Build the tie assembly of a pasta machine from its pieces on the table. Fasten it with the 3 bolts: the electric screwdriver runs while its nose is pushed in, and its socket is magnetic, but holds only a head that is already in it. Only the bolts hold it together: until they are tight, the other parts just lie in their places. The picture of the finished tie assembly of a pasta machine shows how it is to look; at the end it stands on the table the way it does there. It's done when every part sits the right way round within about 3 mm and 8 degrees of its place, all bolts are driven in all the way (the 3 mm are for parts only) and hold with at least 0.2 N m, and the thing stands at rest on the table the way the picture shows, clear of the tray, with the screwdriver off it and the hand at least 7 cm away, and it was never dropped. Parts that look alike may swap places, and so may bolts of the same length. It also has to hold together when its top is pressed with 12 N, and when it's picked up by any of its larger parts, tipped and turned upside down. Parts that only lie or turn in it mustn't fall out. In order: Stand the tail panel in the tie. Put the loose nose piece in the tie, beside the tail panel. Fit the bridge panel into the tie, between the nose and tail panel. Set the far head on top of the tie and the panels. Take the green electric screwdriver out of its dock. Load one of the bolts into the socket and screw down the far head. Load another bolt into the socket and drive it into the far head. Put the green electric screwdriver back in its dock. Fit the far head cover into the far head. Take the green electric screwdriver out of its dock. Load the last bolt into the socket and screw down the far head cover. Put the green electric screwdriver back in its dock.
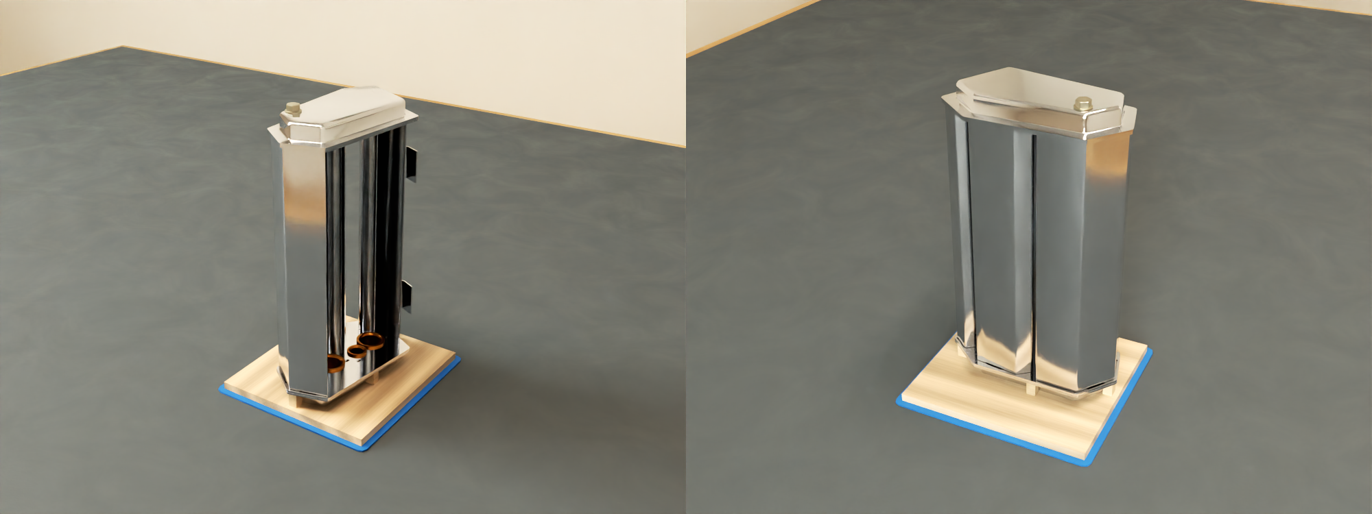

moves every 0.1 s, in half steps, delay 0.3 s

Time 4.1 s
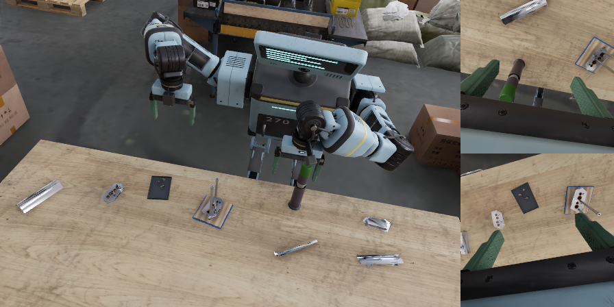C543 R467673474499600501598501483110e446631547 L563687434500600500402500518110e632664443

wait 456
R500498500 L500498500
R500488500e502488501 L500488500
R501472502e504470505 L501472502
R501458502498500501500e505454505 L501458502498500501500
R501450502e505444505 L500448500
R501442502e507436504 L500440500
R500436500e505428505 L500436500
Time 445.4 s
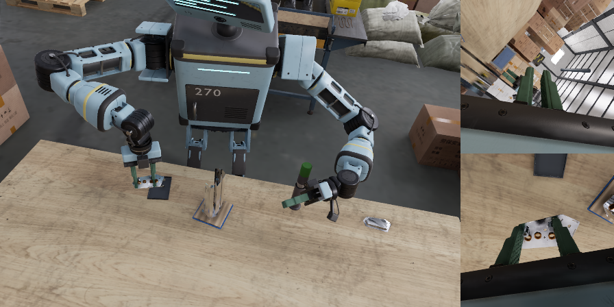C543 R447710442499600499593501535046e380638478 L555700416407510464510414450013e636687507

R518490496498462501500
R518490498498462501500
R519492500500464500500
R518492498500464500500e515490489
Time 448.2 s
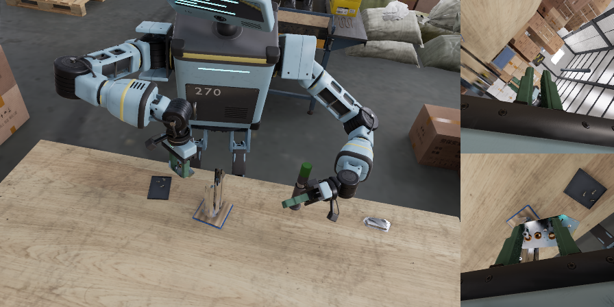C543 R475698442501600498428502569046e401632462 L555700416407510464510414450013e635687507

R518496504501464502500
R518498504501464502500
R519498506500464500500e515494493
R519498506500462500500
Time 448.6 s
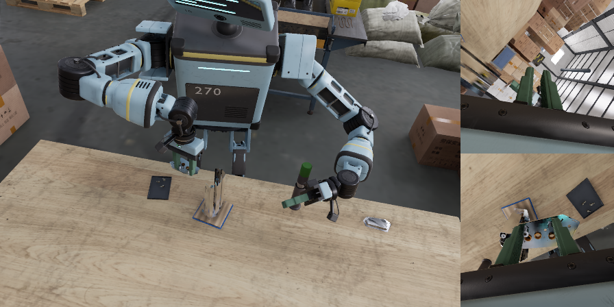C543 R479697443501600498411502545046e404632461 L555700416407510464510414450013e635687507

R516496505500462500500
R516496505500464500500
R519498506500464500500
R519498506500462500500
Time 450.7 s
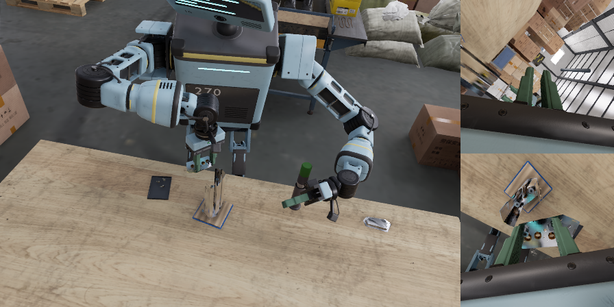C543 R494697448502600500420501441046e417633455 L555700416407510464510414450013e635687507

R516510510500462500500
R516510510500462500500
R513514508500468500500
R511516507500476500500
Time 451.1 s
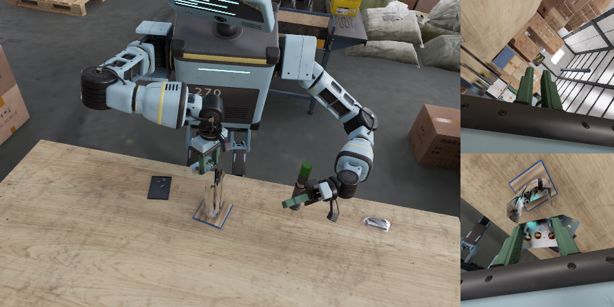C543 R498698450501600500439501421046e421634454 L555701416407510464510414450013e636687507

R508518504500484500500
R504520501500490500500
R503520501500494500500
R503516501
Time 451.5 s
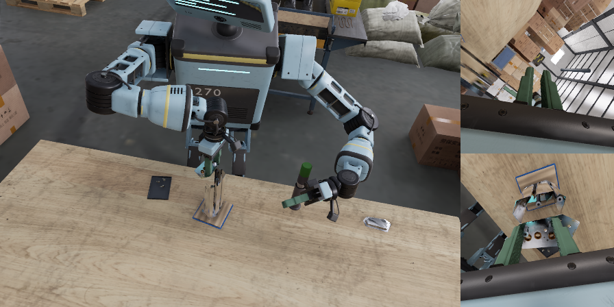C543 R501702452501600500458501409046e424636453 L555700416407510464510414450013e636687507

R500510500
R500506500
hold
hold
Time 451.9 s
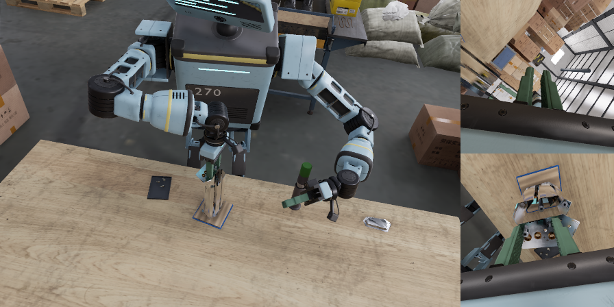C543 R501706452501600500461501408046e425639452 L555700416407510464510414450013e636687507

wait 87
R502502499
R506502498
R509504497
R513506496502500499500e514498497
R518508496
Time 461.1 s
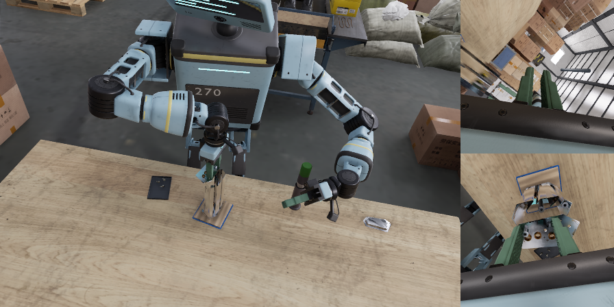C543 R501706452501600500461501408046e425640452 L555700416407510464510414450013e636687507

R520506496502500499500
R515506495
R511504496
R508502497
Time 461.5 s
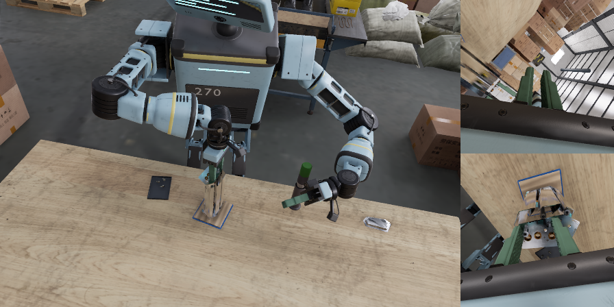C543 R504708451501600501461502408046e428640452 L555700416407510464510414450013e636687507

R506502498
hold
hold
hold
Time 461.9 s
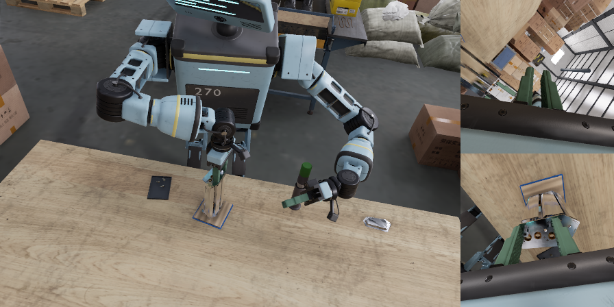C543 R507709450501600502461502408046e430641451 L555700416407510464510414450013e636687507

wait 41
R502504499
R502508499
R500506500
R498504501502500499500
hold
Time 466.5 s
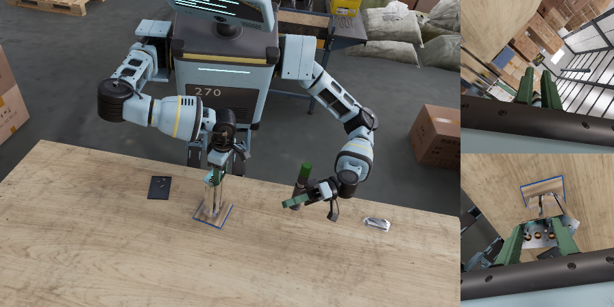C543 R507709450501600502461502408046e431641451 L555700416407510464510414450013e636687507

hold
hold
hold
hold
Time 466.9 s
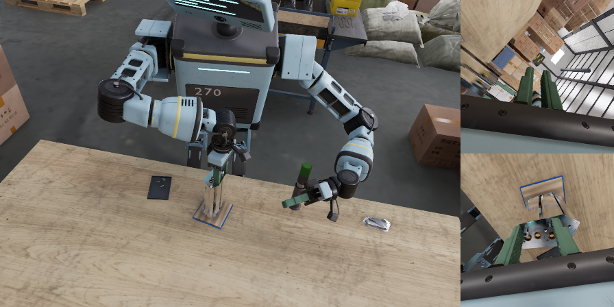C543 R507710450502600502461502408046e431641451 L555700416407510464510414450013e636687507

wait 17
R498500501508500497500
R497496499517500494500
R497494497517500494500
hold
R499502498502500499500
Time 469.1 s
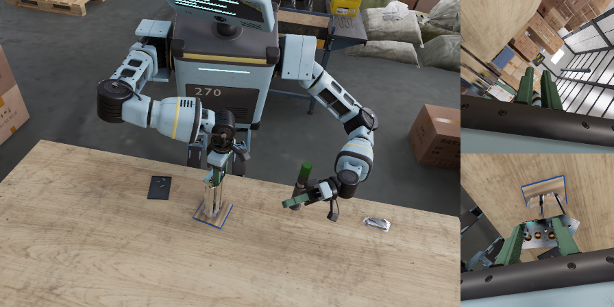C543 R507709450503600506461506408046e430642451 L555700416407510464510414450013e636687507

hold
hold
hold
hold
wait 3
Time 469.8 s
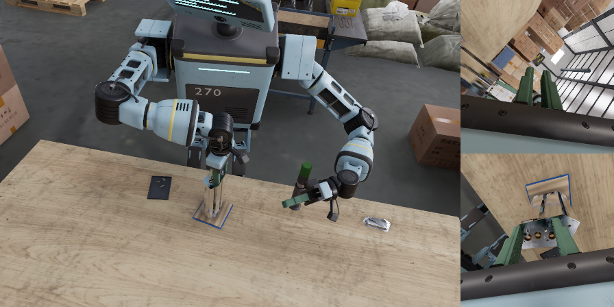C543 R507708449505599511462512408046e429644451 L555700416407510464510414450013e636687507

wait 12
R498506501496500501500
R497512499487500504500
R497512499487500506500
R498506501497498503500
R498504501500500500500
R500504500500504500500
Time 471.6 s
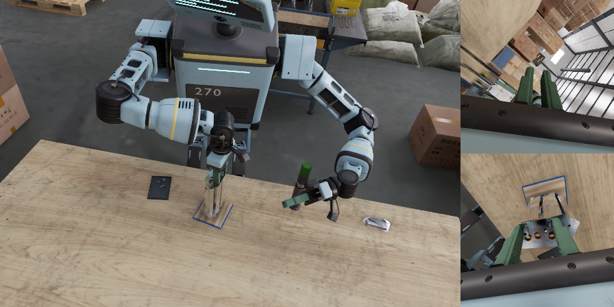C543 R507709449503600504462505408046e429643451 L555700416407510464510414450013e636687507

hold
R498504501502500499500
hold
hold
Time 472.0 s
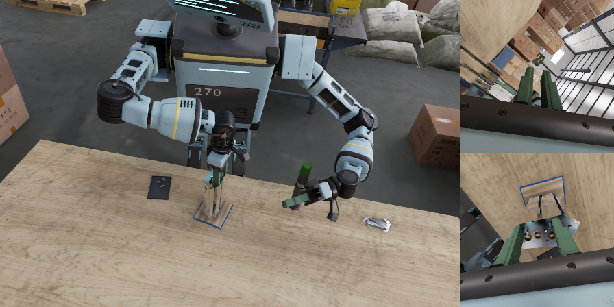C543 R507710449502600503461503408046e430642451 L555700416407510464510414450013e636687507

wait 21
R500504500503500501500
R499502498
R499502498503502501500
R499502498503502501500
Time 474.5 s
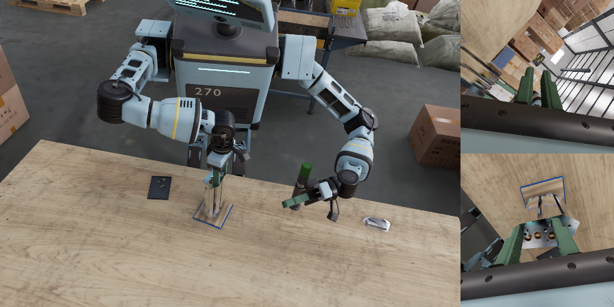C543 R507710449502600503461504408046e430642451 L555700416407510464510414450013e636687507

hold
hold
hold
hold
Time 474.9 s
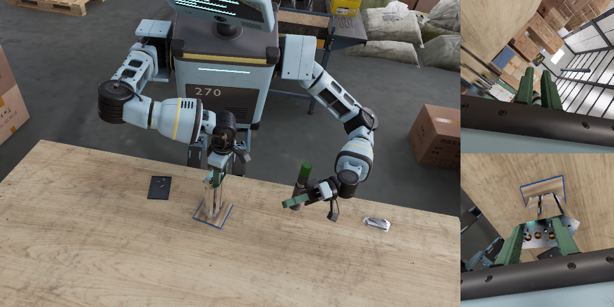C543 R507710449501600504461504408046e431642451 L555700416407510464510414450013e636687507

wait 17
R498506501498500501500
R498508501494500502500
R500506500
R500504500501498502500
R500504500502500499500
R498504501502504499500
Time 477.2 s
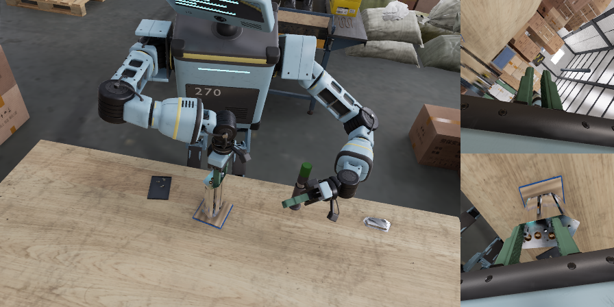C543 R507710449500600501461501408046e431642451 L555700416407510464510414450013e636687507

hold
R498504501502500499500
hold
hold
